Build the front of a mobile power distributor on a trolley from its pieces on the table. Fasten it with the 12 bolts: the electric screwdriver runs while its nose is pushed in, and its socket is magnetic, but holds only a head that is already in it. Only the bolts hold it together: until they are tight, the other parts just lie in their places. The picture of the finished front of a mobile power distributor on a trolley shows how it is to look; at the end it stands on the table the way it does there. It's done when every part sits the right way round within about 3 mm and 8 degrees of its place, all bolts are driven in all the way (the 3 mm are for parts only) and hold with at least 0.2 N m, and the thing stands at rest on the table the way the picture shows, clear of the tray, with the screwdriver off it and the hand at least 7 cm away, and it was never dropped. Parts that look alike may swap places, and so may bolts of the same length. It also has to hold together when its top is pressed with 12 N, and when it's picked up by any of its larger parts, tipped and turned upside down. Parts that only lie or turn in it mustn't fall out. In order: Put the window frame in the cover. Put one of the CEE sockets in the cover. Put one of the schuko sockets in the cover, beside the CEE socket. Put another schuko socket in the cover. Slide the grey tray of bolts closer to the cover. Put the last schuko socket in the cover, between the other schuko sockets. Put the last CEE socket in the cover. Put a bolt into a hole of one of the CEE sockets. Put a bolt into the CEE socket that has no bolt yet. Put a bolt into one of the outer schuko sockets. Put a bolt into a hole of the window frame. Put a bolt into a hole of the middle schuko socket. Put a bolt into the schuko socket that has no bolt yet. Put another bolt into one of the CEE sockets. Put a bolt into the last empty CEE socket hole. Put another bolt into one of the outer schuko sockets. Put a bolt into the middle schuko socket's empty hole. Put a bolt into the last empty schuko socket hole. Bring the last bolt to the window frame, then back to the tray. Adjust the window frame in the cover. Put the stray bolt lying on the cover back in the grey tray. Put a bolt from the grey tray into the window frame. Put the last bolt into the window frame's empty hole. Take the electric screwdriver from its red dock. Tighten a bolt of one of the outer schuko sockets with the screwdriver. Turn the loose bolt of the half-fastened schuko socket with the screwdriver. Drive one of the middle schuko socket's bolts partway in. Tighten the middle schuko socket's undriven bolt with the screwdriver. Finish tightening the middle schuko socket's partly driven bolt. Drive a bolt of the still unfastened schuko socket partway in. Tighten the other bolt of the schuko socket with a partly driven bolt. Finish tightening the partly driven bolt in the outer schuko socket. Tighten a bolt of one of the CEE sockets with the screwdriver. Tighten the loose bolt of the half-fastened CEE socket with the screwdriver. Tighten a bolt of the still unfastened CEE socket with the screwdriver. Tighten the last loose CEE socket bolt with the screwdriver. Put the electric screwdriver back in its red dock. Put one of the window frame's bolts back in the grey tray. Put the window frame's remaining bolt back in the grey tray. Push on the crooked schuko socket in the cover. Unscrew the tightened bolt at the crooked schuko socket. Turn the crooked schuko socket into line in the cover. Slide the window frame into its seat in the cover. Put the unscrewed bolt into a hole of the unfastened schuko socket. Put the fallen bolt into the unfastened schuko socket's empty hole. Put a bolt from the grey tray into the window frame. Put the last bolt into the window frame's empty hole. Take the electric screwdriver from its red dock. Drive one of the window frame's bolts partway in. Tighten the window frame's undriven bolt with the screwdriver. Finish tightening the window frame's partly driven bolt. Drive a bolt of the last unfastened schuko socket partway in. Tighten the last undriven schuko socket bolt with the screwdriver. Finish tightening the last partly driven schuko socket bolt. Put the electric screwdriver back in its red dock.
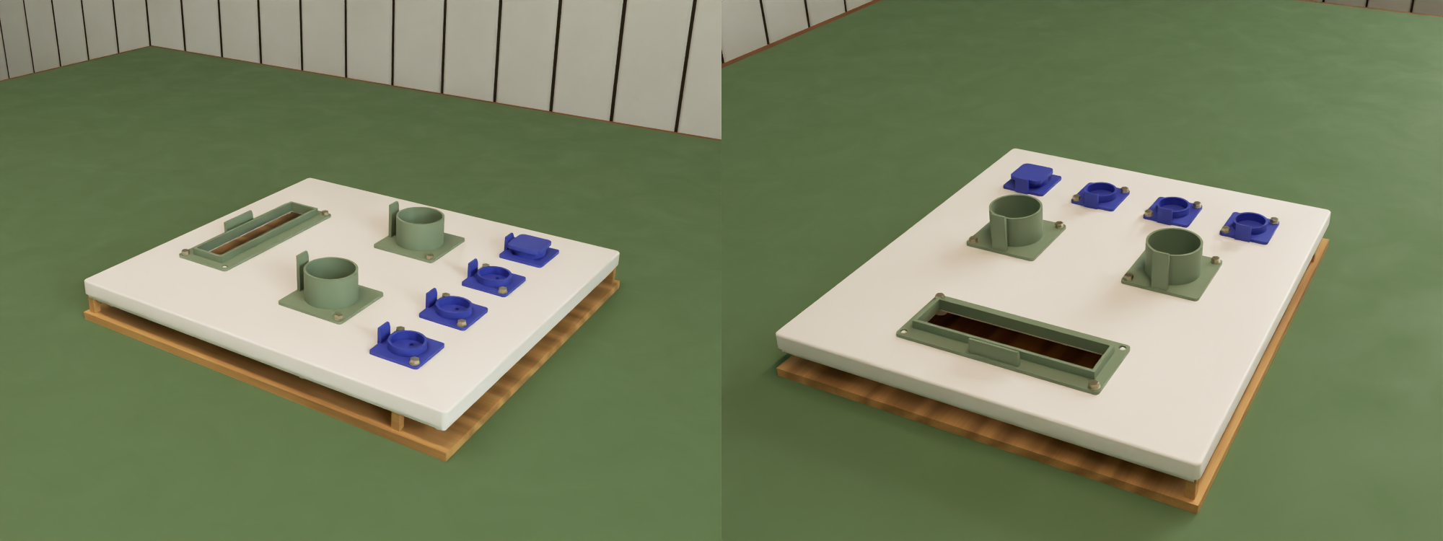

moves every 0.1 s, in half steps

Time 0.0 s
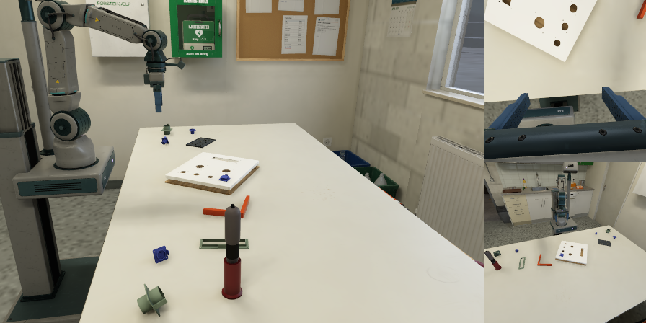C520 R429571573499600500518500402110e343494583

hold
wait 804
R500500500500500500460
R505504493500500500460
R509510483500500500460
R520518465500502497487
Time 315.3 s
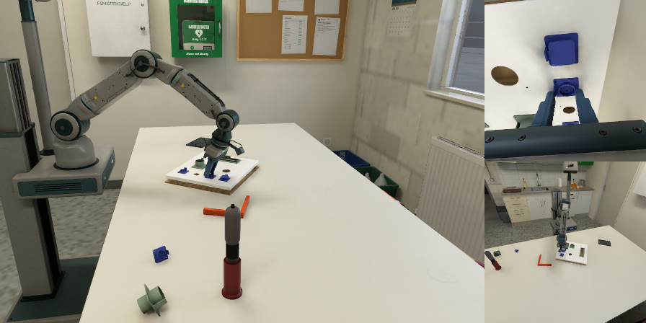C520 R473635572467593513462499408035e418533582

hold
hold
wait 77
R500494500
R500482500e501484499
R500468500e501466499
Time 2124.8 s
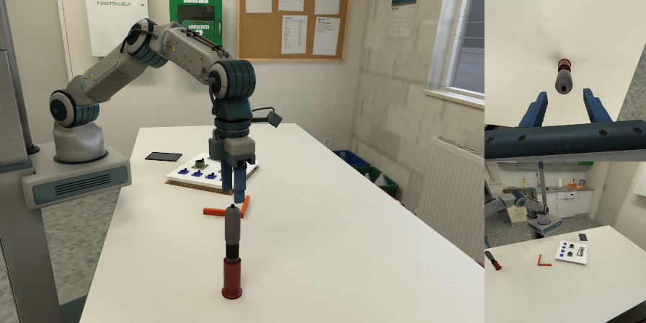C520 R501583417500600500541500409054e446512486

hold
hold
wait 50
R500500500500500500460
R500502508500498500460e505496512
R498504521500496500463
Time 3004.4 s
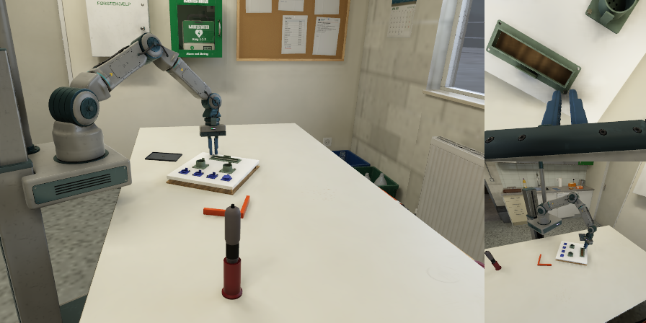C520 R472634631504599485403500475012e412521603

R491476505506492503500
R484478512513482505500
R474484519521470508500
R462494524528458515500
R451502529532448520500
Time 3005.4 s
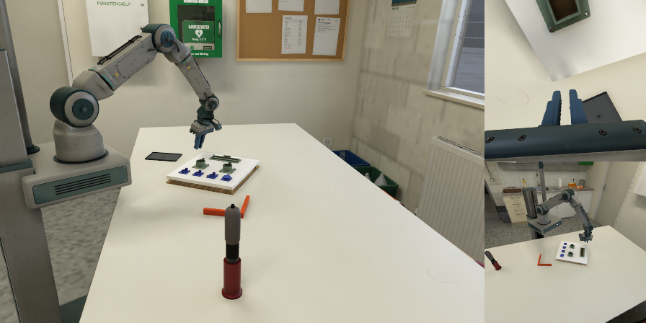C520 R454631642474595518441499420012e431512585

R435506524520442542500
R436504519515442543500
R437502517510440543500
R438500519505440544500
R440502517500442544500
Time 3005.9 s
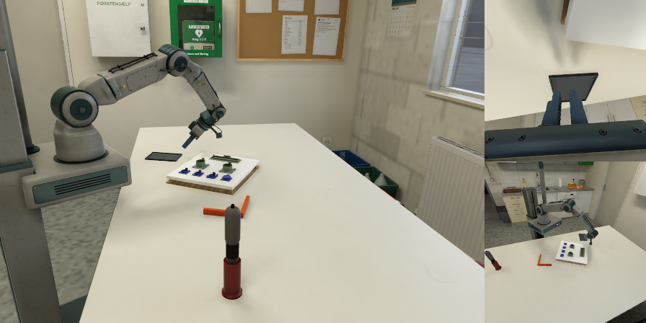C520 R436632648432573501497498400012e440533589

R446504515495444542500
R450508511493450537500
R460512507492458529500
R472512502495470521500
R482514501495482513500
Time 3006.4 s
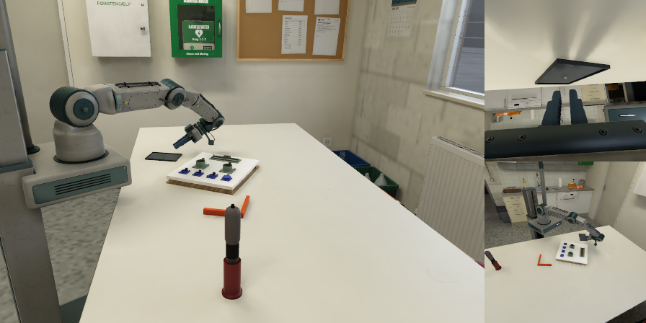C520 R424634651420550468537499407012e433564601

R489510500497492506500
hold
hold
hold
hold
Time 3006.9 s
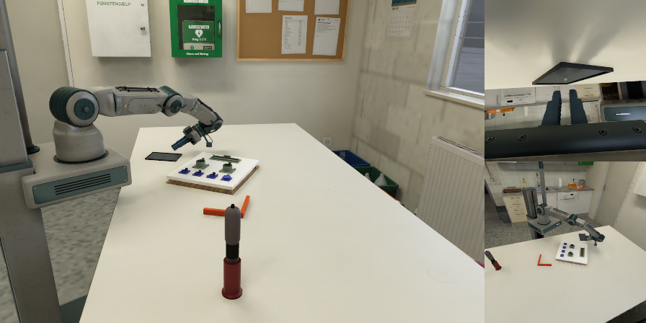C520 R423635651420547464540499408012e430570602

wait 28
R494504497
R489508494
R478514488
R468518483500502500500
R464520482
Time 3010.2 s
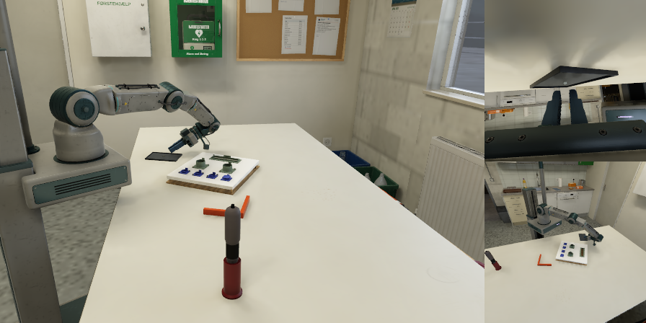C520 R419638649419547464540499408012e432564601

R469518485
R478516491
R483512494
R487508495
R492504497
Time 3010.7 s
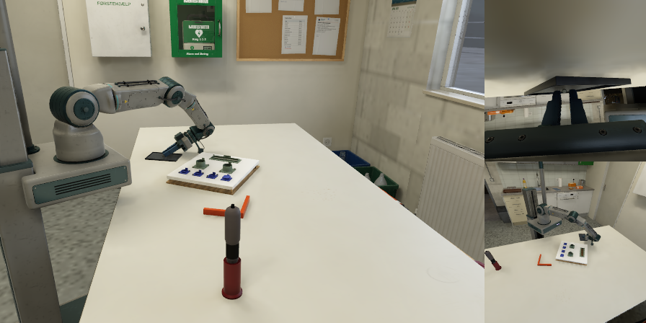C520 R413642646419547465539499408012e432561601

R497502500
hold
hold
hold
hold
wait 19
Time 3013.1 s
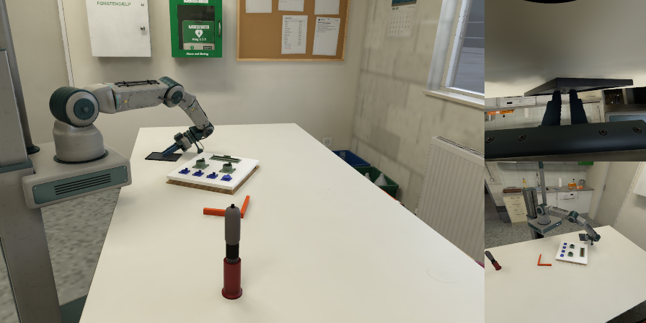C520 R413642646419547465539499408012e432561601

R499500499500500500488
hold
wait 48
R500498500
R500494500
R501488499501500499500
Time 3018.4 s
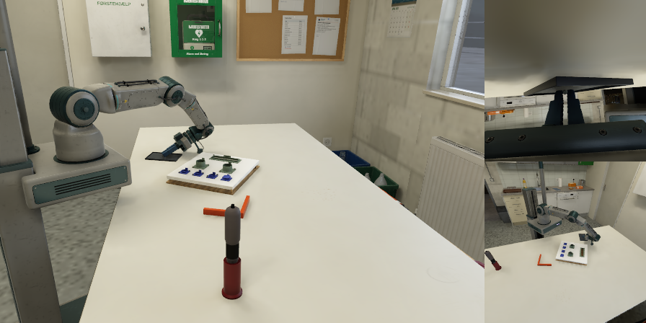C520 R412641646419547465539499408006e432560601

R507478496503498497500
R519470491505492493500
R533466483506486486500
R552464474511480479500
R572464463517472474500
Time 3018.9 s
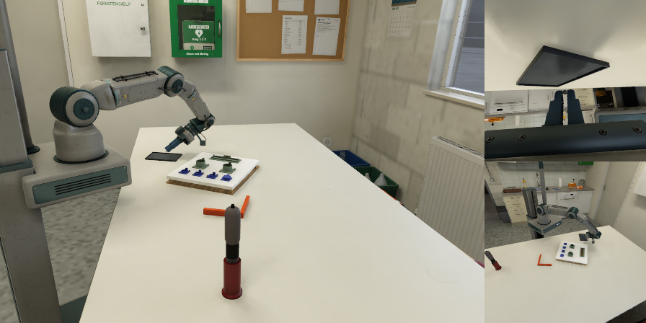C520 R419634643427557461547500412006e433548600

R587466455521468470500
R594470454524464467500
R598476453525464466500
R602478455530462467500
R605480455532462470500
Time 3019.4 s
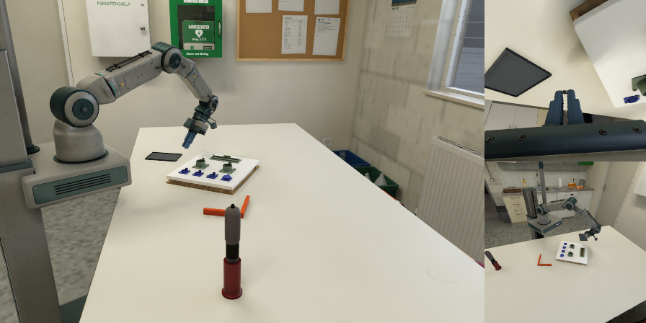C520 R443627631460582459572501431006e433526592

R605484455534462472500
R604488456535462473500
R602488457536462477500
R601488459539462480500
R601494462542464483500
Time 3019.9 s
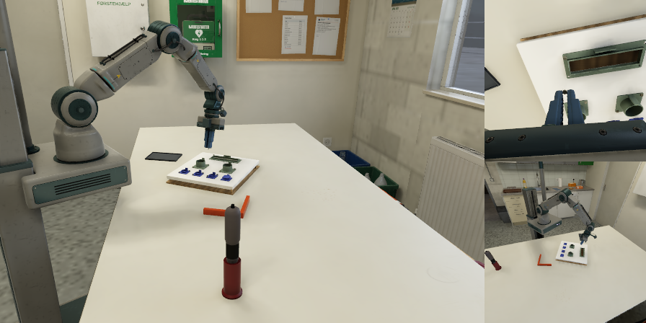C520 R470623620491598480591501460006e436509576

R599498463543464485500
R598502461543464488500
R589508464540464490500
R576518468536468494500
R559528475530476497500
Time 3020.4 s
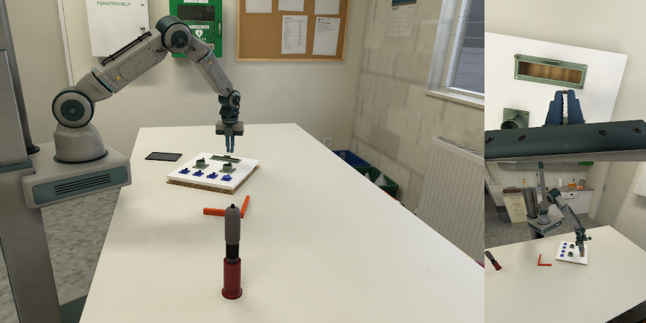C520 R493625611501599515600500490006e450508551

R539534483520484498500
R522532491511490498500
R509526498
R503518497
R499510499
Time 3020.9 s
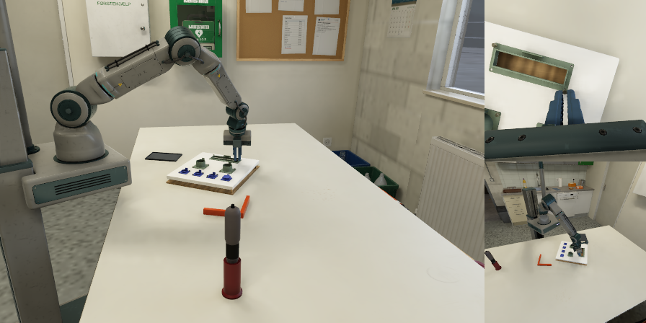C520 R499632608501597525600499499006e456515543

hold
hold
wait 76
R500502500
R501504501499500501500
R501508501496500501500
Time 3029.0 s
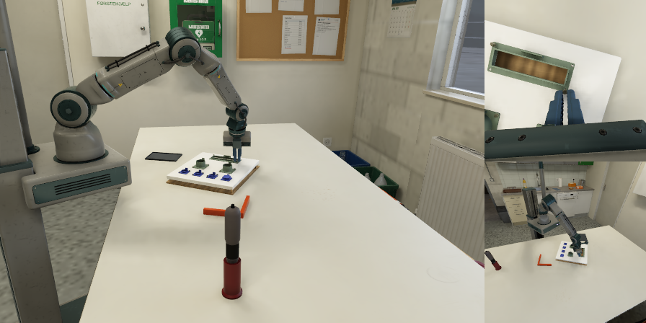C520 R499632608501597525600500499006e457516544

R501506501
R501504501
R500502500
R500504500
R499504501
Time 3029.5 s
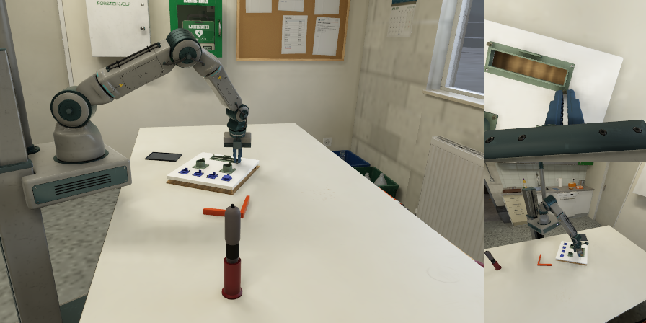C520 R499634608500597523600500499006e457517545

R500504500
R500502500
hold
hold
hold
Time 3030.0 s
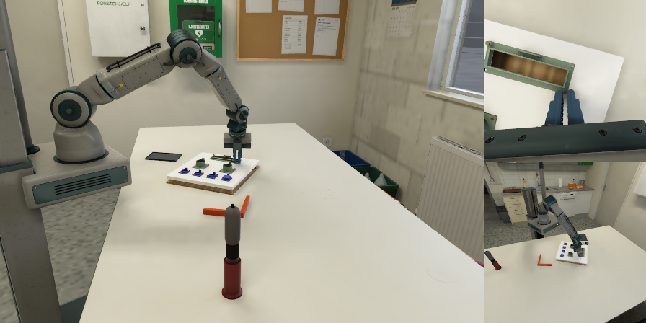C520 R499634609500597523600500499006e457517545

hold
hold
hold
hold
hold
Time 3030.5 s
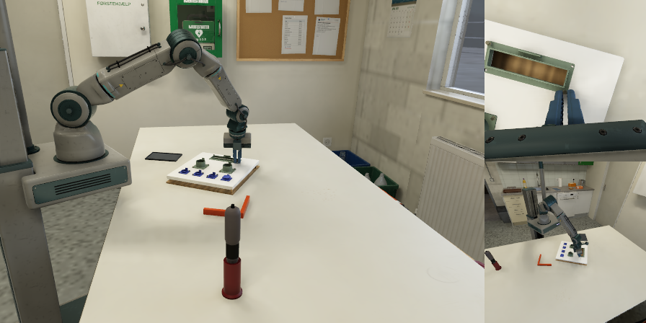C520 R499634609500597523600500499006e457517545

hold
hold
hold
hold
hold
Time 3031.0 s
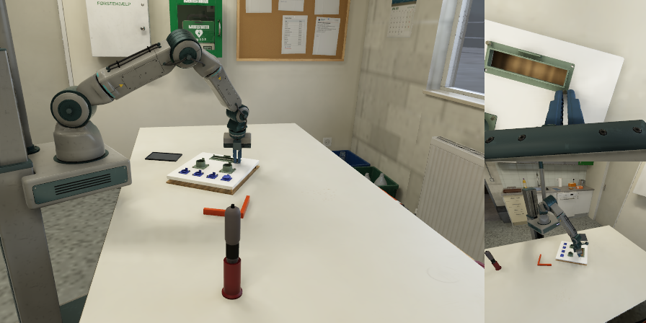C520 R499634609500597523600500499006e457517545

hold
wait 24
R500502500
R500506500
R500506500
R500504500
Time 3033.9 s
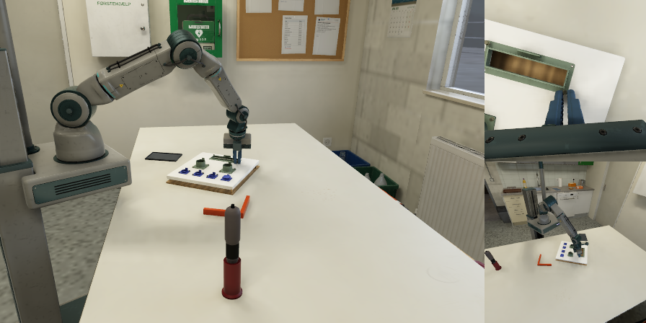C520 R499635609500597523600500499006e457518546

R500504500
hold
hold
hold
hold
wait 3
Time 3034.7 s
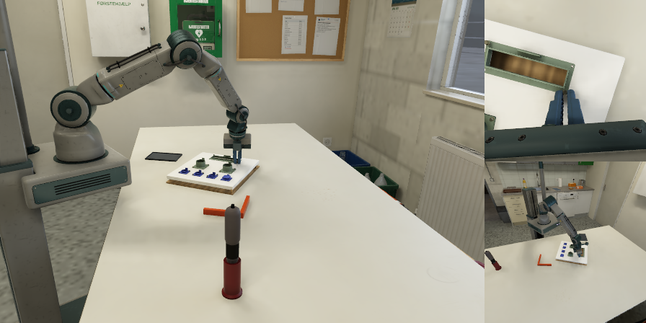C520 R499635609500597523600500499006e457518545

hold
hold
hold
hold
hold
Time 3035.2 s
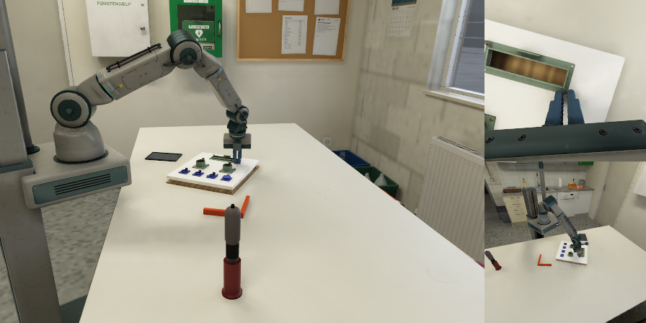C520 R499635609500597523600500499006e457518545

hold
hold
hold
hold
hold
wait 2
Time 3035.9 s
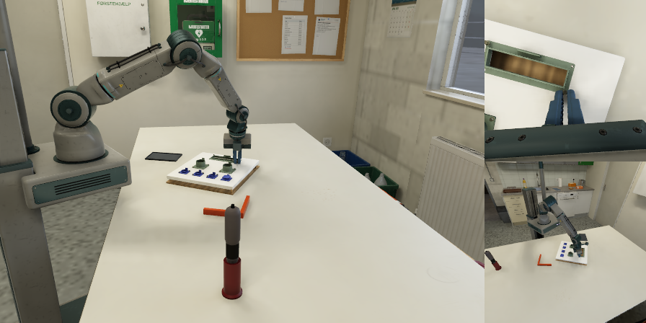C520 R499635609500597523600500499006e457518545

hold
hold
hold
hold
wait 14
R500502500500500500514
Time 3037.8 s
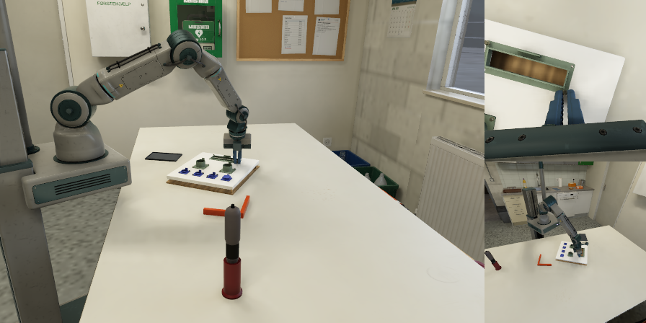C520 R499635609500597523600500499011e457518545

R500502500500500500506
hold
hold
hold
hold
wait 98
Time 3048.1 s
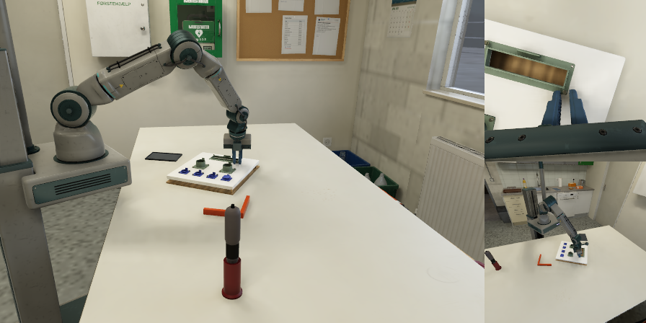C520 R499635609500597523600500499012e457518545

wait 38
R500496500
R500492500
R499488499
R500480494
R503472486500502500500
